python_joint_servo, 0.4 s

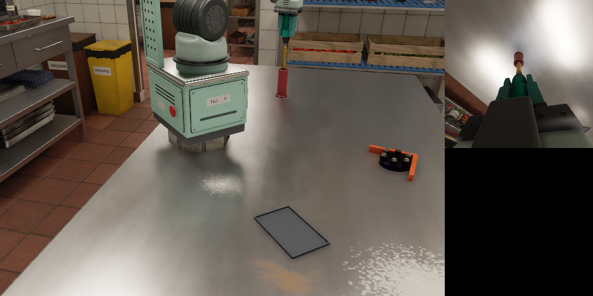R joints -14 36 12 94 -9 50 7, 482 170 1016, 1 1 -100, 38 -92 0, 33. Camera -540 -1012 1318, 47 76 -46, 85 -53 0
arm.servo_j([-0.246, 0.632, 0.209, 1.633, -0.158, 0.880, 0.123])
arm.gripper.move(0.033)

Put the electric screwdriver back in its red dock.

arm.servo_j([-0.261, 0.714, 0.190, 1.665, -0.176, 0.766, 0.140])
arm.gripper.move(0.000)
